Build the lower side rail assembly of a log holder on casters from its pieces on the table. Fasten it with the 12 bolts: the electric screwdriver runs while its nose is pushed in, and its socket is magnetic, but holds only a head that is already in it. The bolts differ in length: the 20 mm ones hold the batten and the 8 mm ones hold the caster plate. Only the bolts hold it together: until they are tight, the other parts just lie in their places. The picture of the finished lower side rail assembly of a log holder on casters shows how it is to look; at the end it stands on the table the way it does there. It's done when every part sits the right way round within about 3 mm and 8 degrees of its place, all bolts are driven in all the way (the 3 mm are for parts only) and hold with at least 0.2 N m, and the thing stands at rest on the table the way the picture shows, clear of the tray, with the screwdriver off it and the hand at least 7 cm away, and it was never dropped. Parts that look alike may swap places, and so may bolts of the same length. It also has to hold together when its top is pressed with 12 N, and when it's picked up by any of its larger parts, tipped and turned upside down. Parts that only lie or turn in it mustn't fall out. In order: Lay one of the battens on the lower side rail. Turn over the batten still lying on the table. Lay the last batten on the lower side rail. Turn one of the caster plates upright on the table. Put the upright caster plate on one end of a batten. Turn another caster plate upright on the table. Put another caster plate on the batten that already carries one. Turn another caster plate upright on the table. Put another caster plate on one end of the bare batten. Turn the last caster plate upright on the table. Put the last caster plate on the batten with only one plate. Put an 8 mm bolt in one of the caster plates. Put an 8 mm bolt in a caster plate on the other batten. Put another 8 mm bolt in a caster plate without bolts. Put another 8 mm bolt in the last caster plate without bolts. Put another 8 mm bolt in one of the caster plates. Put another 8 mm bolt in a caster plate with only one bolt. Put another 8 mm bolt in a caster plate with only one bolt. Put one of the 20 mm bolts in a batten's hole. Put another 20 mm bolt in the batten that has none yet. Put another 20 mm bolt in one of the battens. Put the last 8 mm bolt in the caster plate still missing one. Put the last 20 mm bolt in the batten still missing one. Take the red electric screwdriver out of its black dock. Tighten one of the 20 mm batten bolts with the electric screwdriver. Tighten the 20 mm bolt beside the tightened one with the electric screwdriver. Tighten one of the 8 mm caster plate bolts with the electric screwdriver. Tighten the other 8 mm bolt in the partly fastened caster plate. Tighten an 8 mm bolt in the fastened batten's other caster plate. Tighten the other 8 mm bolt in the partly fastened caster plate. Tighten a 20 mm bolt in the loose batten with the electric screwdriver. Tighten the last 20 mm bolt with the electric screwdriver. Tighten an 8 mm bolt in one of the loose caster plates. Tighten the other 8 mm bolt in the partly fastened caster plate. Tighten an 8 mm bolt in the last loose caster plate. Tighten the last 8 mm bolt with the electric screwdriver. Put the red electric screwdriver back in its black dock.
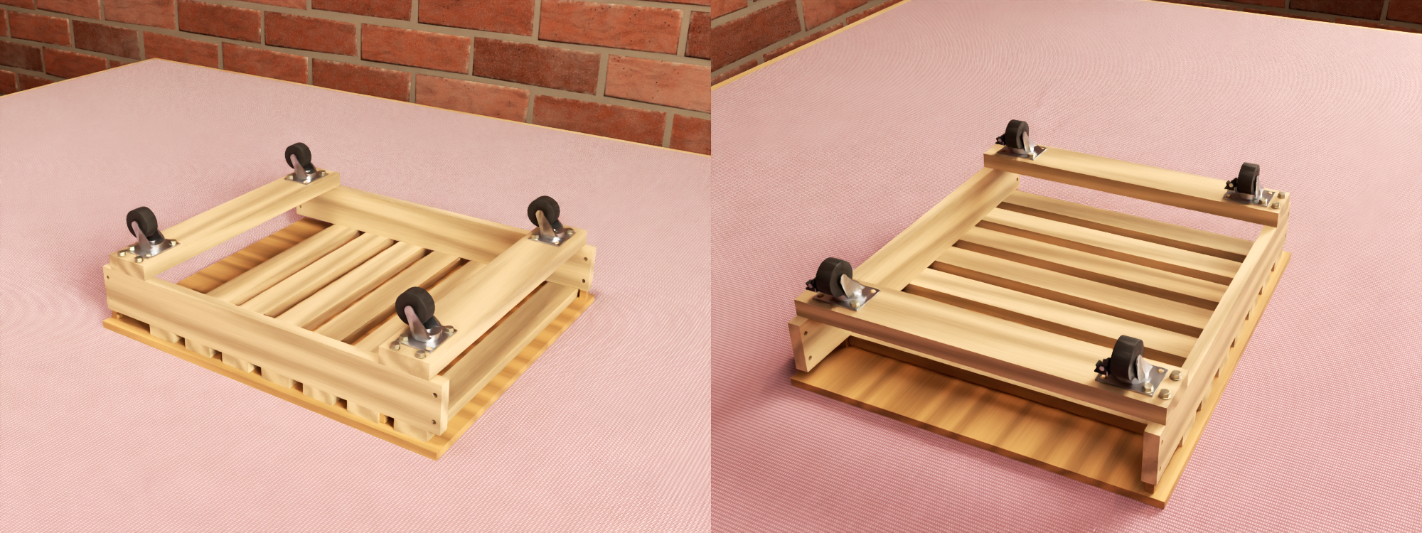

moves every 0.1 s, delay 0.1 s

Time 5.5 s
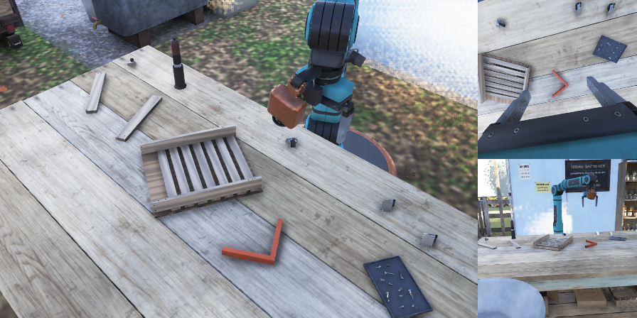C543 R543643428500600500572500431110

R500499501
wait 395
R500498503500500500460
R498498504500499500460
R496499507500499500460
R492502510500498500473
R486505517500498500500
R478509525499497500500
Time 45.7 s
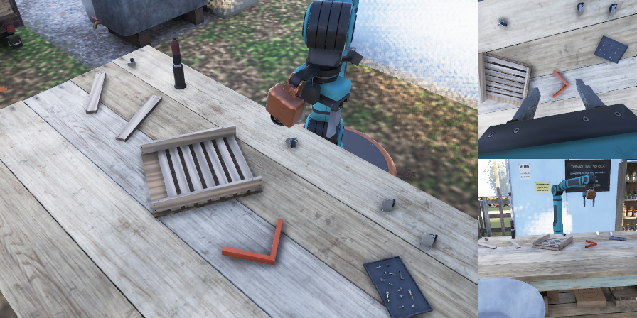C543 R541643430500600500574500432062

R470512533499497500500
R465514539500496500500
R461514543
R460514545500497501500
R460512546500497501500
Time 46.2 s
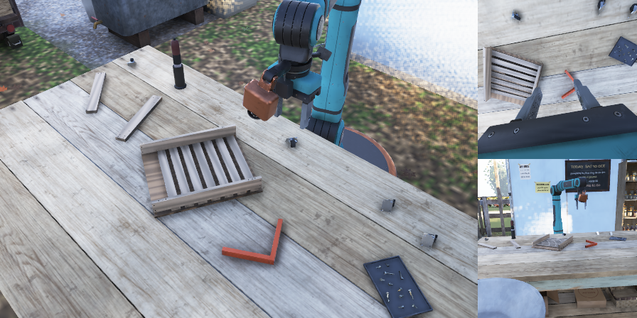C543 R527649446501600500577499436062

R460511546500496501500
R459510546500496501500
R458509546500496501500
R458509546501497501500
R458508546501497501500
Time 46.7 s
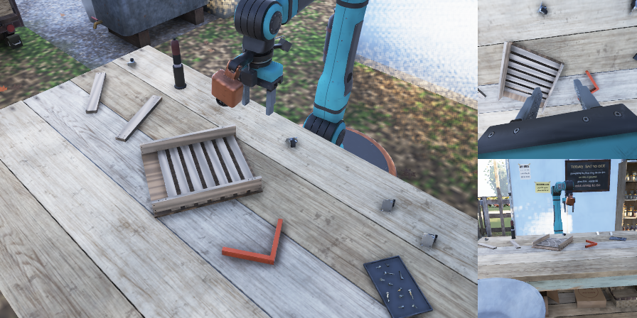C543 R508655467501600499580499441062

R458509546501497501500
R458509546500496501500
R459509546500496501500
R459508547501496501500
R459508547501497501500
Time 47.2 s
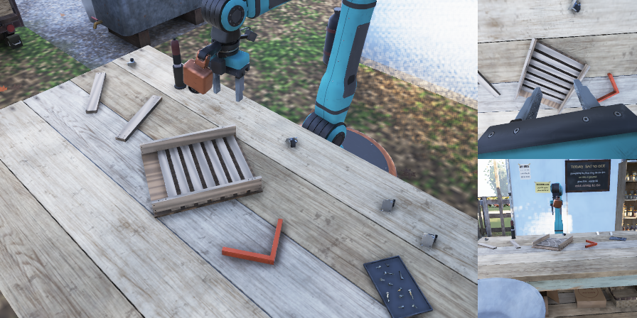C543 R489659488501600499584499445062

R459509546501497501500
R459509546501497501500
R458509546501496500500
R458509546
R458509545501497501500
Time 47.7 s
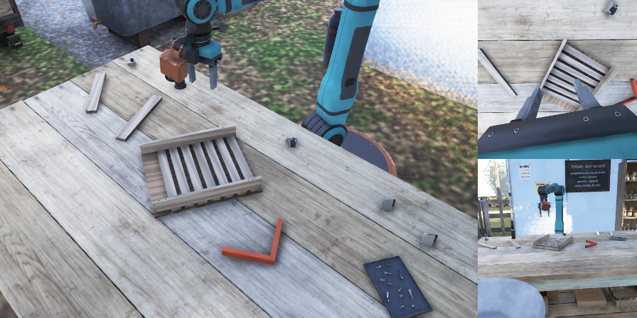C543 R471664509501600499586499450062

R458509546501497501500
R459508547501496501500
R458509547500496501500
R459509546500496501500
R459510545501497501500
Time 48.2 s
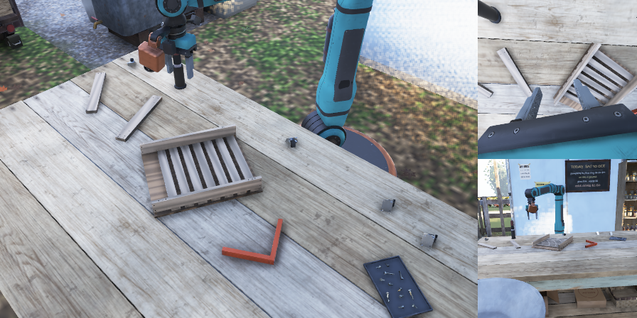C543 R452668530501600499589499454062

R459511545501497500500
R459513545501497500500
R460516545501496500500
R463517542501496501500
R467519538501496501500
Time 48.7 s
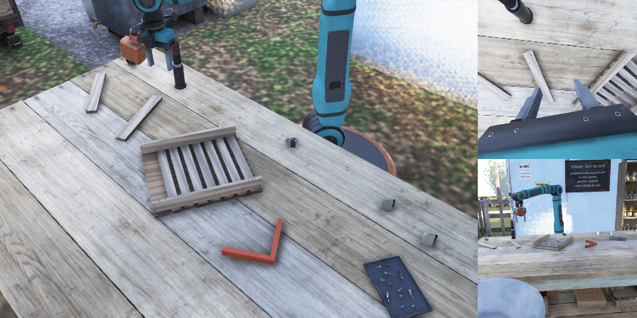C543 R433675551501600499591498459062

R472517532501497501500
R478515525501497501500
R484511519501497501500
R489508513500497500500
R493506509500497500500
